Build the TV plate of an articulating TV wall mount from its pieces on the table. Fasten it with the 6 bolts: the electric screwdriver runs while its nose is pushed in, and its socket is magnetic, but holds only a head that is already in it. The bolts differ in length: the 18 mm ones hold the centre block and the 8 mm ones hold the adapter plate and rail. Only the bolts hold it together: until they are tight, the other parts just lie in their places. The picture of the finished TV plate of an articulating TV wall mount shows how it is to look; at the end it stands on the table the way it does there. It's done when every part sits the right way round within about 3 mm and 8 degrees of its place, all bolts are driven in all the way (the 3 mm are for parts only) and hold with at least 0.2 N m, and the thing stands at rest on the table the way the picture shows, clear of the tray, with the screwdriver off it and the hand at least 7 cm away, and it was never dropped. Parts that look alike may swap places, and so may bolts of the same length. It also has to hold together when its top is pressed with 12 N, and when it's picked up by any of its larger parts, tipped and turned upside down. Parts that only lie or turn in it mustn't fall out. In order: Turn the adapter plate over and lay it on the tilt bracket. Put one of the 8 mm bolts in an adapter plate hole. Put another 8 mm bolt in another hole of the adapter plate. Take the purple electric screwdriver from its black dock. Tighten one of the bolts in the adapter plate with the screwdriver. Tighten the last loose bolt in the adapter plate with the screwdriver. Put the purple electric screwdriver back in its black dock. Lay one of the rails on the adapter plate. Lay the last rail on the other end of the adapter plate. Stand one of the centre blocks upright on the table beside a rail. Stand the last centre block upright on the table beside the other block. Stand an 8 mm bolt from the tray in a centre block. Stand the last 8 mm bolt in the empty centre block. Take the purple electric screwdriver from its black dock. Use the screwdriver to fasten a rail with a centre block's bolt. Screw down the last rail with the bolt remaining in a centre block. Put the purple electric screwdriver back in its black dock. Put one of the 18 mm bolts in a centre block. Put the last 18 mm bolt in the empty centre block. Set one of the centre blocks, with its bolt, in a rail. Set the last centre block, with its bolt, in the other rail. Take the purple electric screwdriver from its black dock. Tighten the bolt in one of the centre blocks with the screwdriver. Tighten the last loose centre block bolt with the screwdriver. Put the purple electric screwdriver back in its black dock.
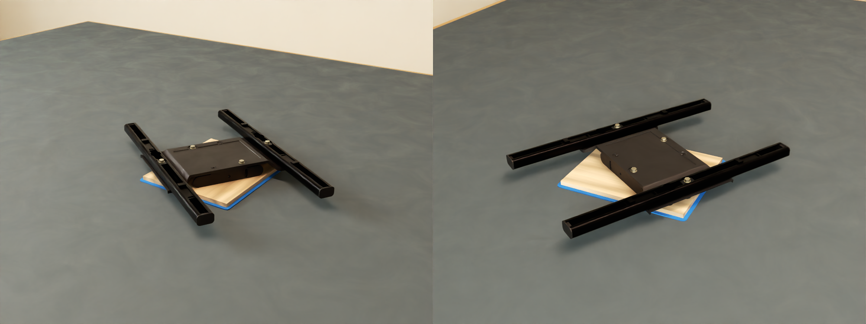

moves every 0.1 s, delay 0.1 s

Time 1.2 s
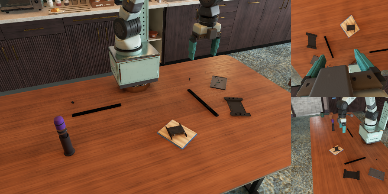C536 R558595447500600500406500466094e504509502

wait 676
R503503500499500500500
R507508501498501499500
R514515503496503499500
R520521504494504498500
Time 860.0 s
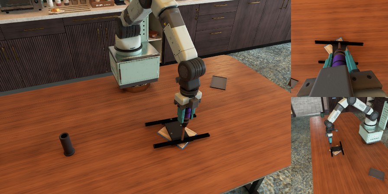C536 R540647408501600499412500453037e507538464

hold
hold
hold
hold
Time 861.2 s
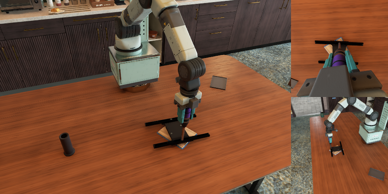C536 R540647408501600499412500453037e507538464

hold
hold
hold
hold
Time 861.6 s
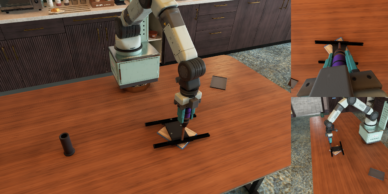C536 R540647408501600499412500453037e507538464

hold
R499498501
R498491500
R488487496501499500500
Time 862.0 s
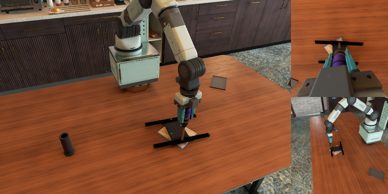C536 R540647408501600499412500453037e507537464

R475483490501498501500
R464484484500498500500
R457487481500497500500
R453489479500496500500
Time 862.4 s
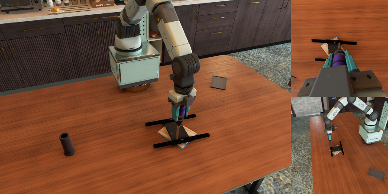C536 R531641405500600500413500451037e501535464

R453489478500496500500
R453489480500497500500
R449489482500497500500
R449490486500497500500
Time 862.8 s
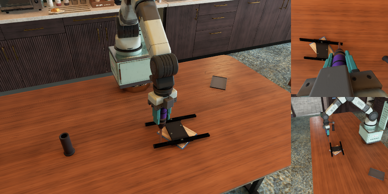C536 R511637396501600500415500447037e490534461

R448490487499496501500
R446490490500496501500
R447490492500497500500
R448490495500497500500
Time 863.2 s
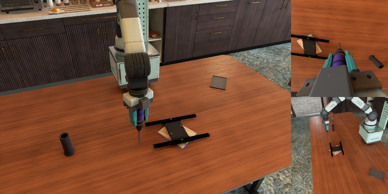C536 R490633391500600500418500442037e478533460

R447490497500497500500
R447491500500496500500
R446491501500496500500
R446491503500496501500
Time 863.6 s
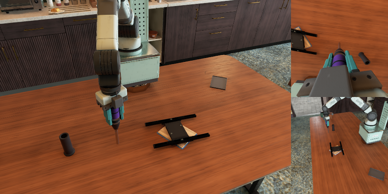C536 R468630389500600500421500439037e467532461

R447490505500497501500
R446490507500497500500
R447490508500497500500
R448491510500497500500
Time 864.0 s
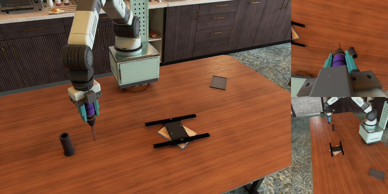C536 R445626391500600500424500435037e456532464

R449492512500497500500
R451494513500497500500
R456498512500497501500
R466511510500497501500
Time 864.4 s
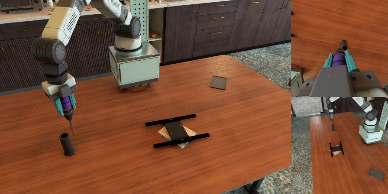C536 R424623396500600500427500431037e446532467

R481525506
R493534502
R498537500
R500537499
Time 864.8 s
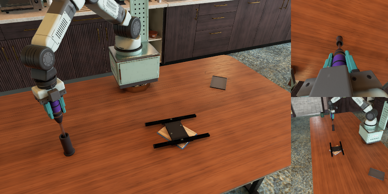C536 R415632398500600500429500429037e440536466

R500536500
R499528500
R499520501
R499510500
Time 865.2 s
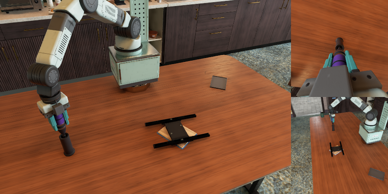C536 R414647398499600500429500429037e438543462

hold
hold
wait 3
R500500500
R500502500
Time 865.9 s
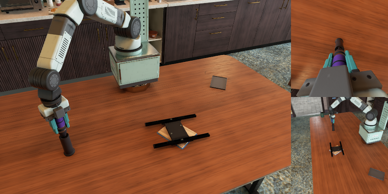C536 R414650398499600500429499429037e438545461

R500504500
R500504500
R500504500
R500504500
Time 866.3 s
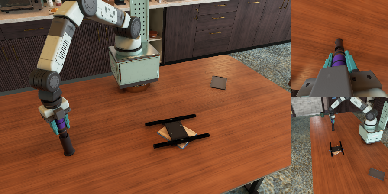C536 R414651398499600500429499429037e438545461

R500504500
R500504500
R500499500
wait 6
R500500500500500500519
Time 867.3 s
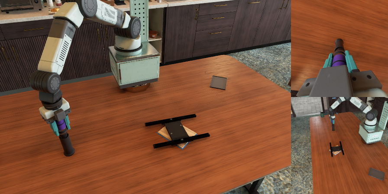C536 R414652398499600500429499429037e437546460

hold
hold
hold
hold
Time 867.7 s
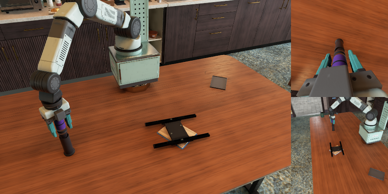C536 R414652398499600500429499429056e437546460

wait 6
R500496500
R500490500
R500481500
R500472500
R500465499
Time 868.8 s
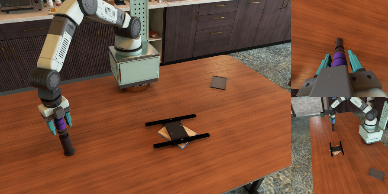C536 R414648398499600500429500429056e438544462

R499462500
R499462500
R500465500
R501473500
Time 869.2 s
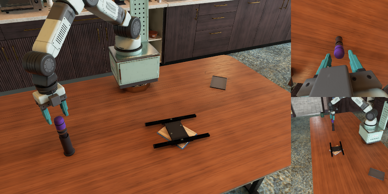C536 R414633398499600500429499429056e440537466

R500482500
R500491500
R500496500
hold
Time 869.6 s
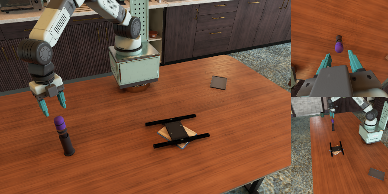C536 R414625398499600500429499429056e441534468

hold
hold
hold
hold
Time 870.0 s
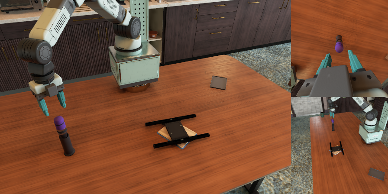C536 R414625398499600500429499429056e441533468

hold
hold
hold
hold
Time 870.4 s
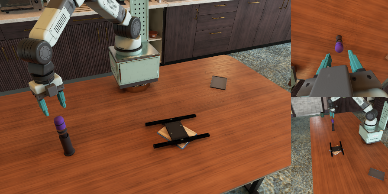C536 R414625398499600500429499429056e441534468

done
